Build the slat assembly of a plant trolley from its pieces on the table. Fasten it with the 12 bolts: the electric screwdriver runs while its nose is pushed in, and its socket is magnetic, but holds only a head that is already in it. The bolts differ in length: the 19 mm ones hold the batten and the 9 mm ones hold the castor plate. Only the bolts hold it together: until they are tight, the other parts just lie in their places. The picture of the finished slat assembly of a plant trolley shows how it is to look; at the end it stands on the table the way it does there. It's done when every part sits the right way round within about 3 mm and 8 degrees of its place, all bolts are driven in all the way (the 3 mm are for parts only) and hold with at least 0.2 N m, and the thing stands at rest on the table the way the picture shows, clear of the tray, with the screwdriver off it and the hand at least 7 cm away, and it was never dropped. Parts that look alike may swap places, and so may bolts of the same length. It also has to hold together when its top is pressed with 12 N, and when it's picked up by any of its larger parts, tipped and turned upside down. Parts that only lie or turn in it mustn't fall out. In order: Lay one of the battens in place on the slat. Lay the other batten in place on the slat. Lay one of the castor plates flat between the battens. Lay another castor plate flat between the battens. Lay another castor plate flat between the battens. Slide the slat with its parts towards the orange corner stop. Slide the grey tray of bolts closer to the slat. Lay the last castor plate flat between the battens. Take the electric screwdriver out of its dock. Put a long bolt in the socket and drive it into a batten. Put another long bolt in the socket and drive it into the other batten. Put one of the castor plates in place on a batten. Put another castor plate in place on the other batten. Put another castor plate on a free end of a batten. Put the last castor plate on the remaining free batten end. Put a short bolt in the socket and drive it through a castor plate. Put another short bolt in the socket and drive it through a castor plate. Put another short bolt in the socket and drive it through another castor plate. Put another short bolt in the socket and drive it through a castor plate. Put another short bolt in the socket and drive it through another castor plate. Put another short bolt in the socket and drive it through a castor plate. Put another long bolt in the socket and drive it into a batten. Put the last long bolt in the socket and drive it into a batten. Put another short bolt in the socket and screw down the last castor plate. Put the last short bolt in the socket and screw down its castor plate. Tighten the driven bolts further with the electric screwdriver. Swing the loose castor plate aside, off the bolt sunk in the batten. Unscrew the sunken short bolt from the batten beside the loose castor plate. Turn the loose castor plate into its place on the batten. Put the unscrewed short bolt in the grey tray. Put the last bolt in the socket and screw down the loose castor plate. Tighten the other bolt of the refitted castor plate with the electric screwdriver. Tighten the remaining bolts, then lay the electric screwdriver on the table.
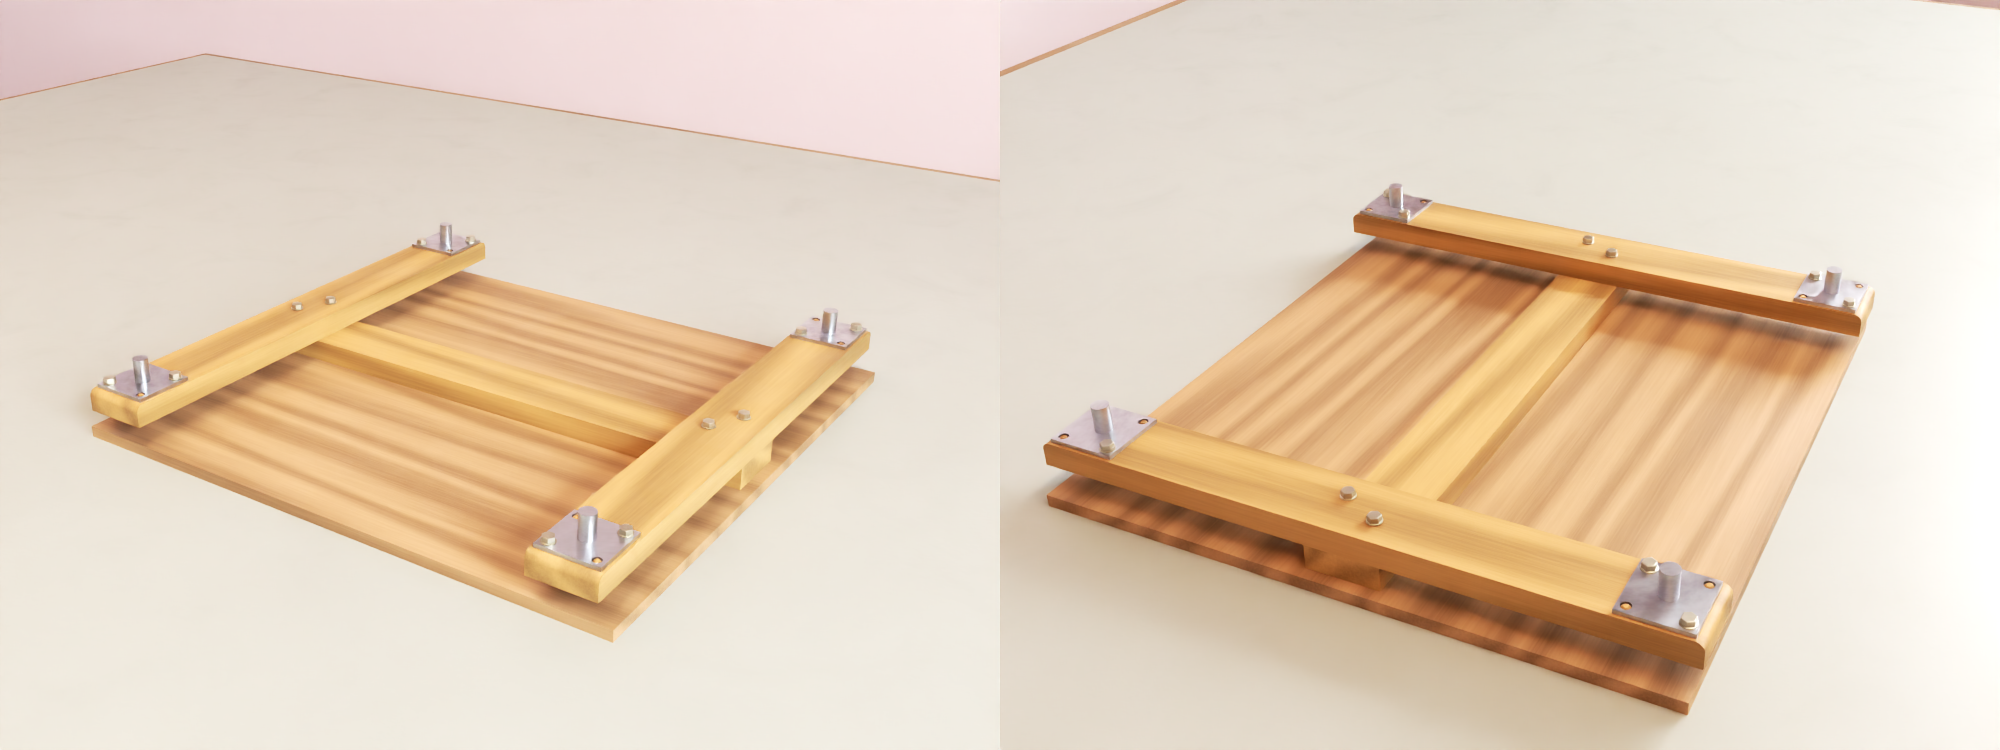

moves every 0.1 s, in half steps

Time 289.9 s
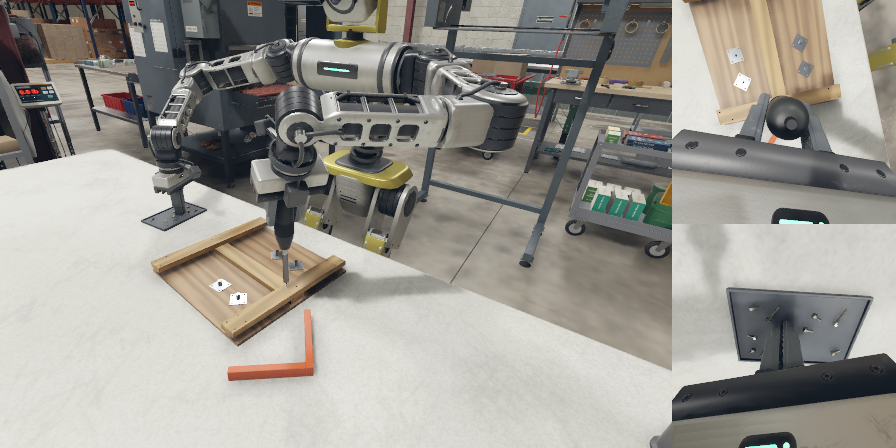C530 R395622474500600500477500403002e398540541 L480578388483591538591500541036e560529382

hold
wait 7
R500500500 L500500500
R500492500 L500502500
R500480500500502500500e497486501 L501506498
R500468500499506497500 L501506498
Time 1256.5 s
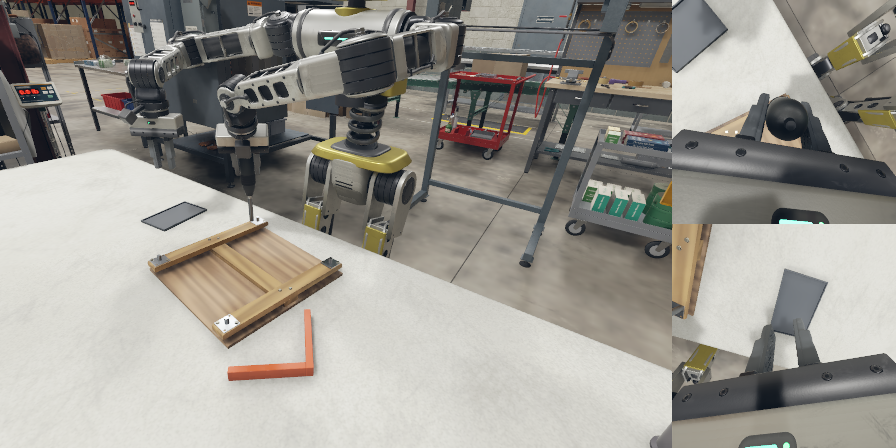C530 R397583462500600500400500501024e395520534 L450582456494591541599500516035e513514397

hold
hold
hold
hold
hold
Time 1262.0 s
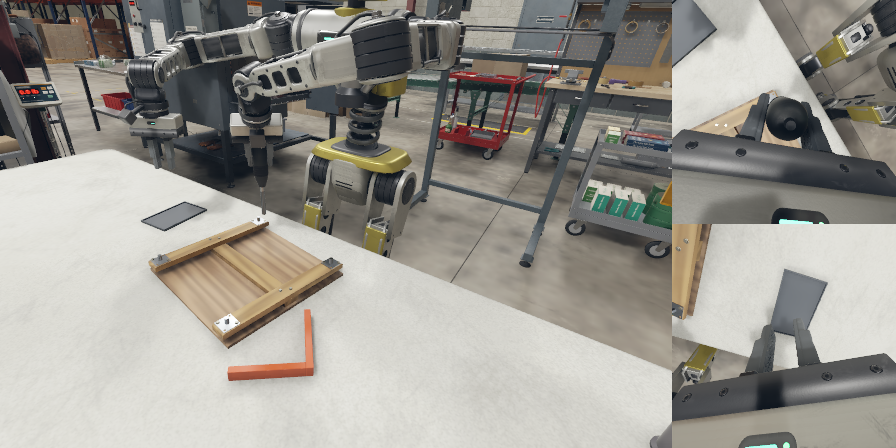C530 R397583462500600500400500501024e395520534 L458576457494591541599500516035e518508393

hold
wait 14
L500502500
L503510499
L503516499
L503516499
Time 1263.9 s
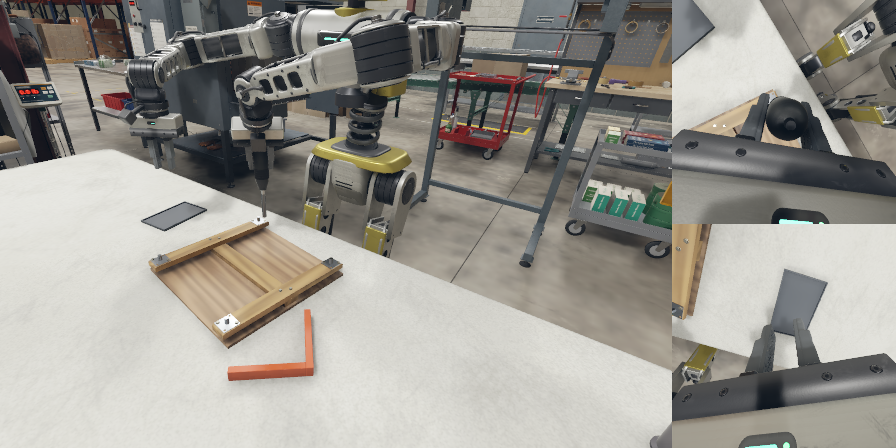C530 R397583462500600500400500501024e395520534 L458578457494591541599500516035e518510393

L501514498
L500510500
hold
L501502503
hold
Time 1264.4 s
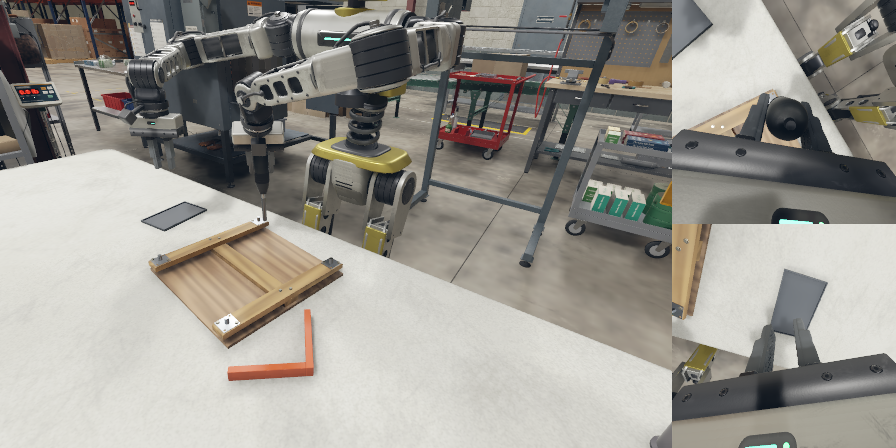C530 R397583462500600500400500501024e395520534 L458581457494591541599500516035e518511393

L498500499
L499498497
L503498499
L503500502
L501500503
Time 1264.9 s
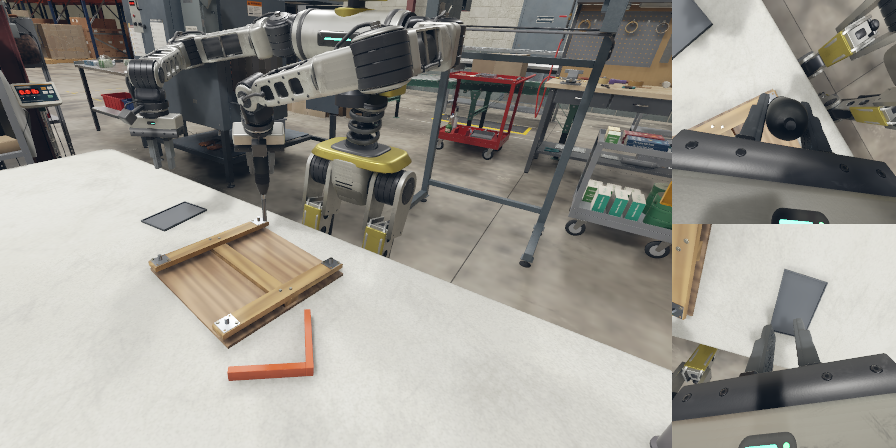C530 R397583462500600500400500501024e395520534 L459581457493591541599500516035e518511393

L498500499
L501500498
hold
L502500501
L499502502
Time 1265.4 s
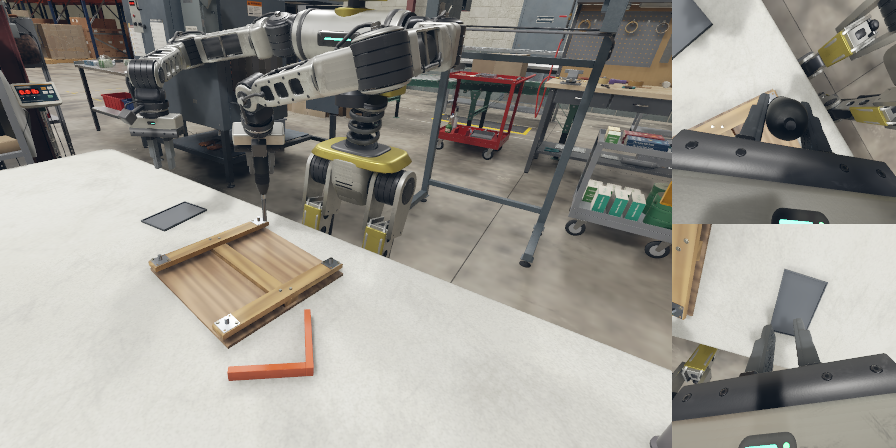C530 R397583462500600500400500501024e395520534 L459581456493591541599500516035e518511393

L499506502
L499510502
L499514502
L499514502e496502502
hold
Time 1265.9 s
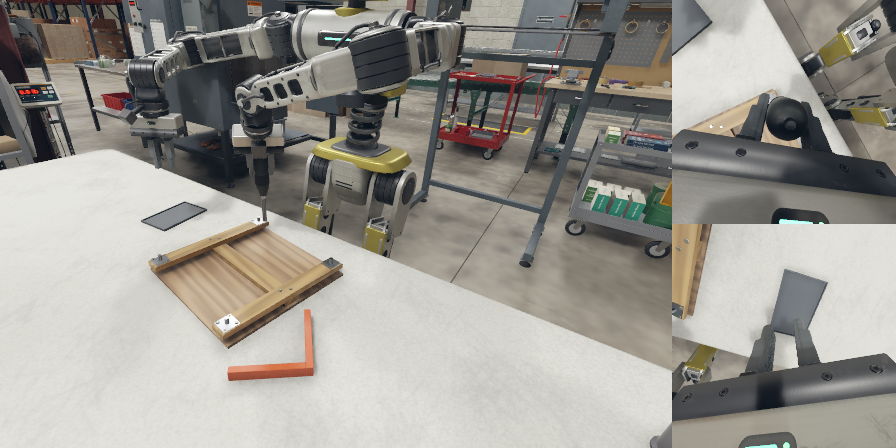C530 R397583462500600500400500501024e395520534 L458582457493591541599500517035e518511393

hold
hold
hold
hold
hold
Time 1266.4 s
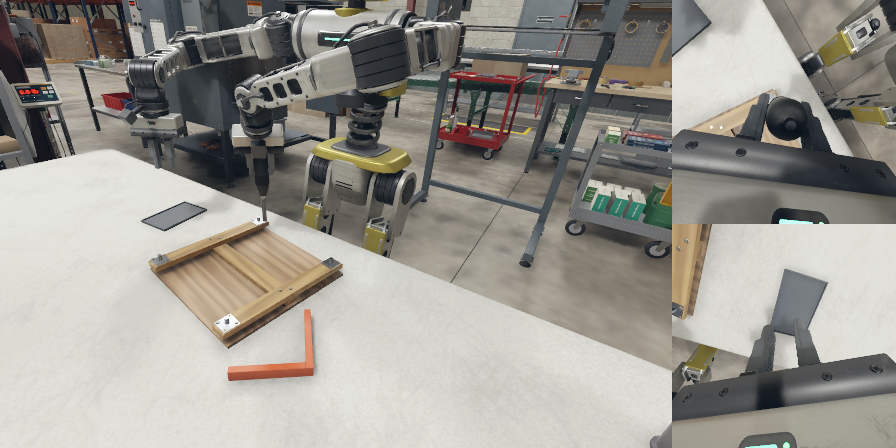C530 R397583462500600500400500501024e395520534 L458582457494591540599500516035e517511393

hold
hold
hold
hold
hold
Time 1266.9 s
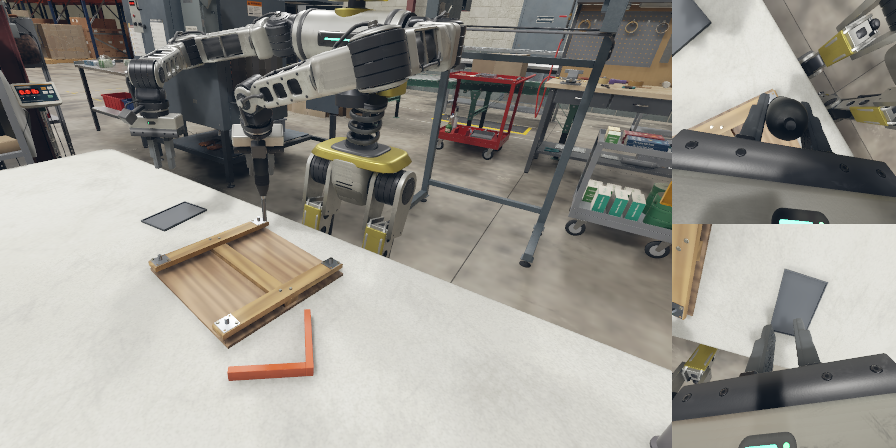C530 R397583462500600500400500501024e395520534 L458582457494591540599500516035e517511393

hold
hold
hold
hold
hold
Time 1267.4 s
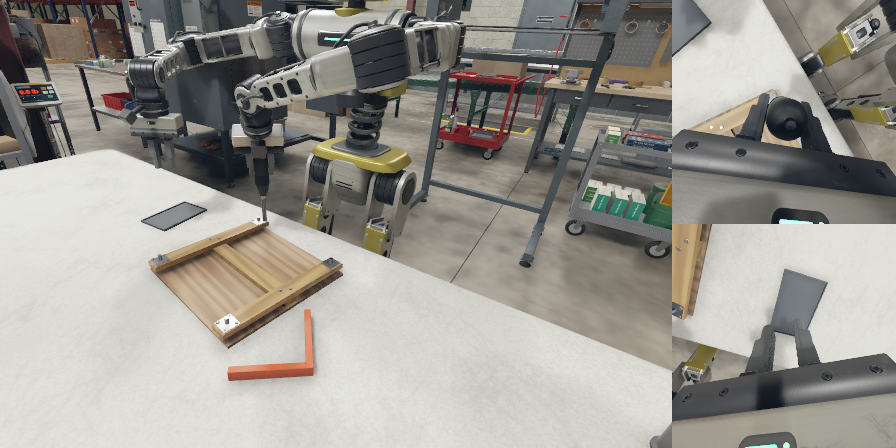C530 R397583462500600500400500501024e395520534 L458582457494591540599500516035e517511393

hold
hold
hold
hold
hold
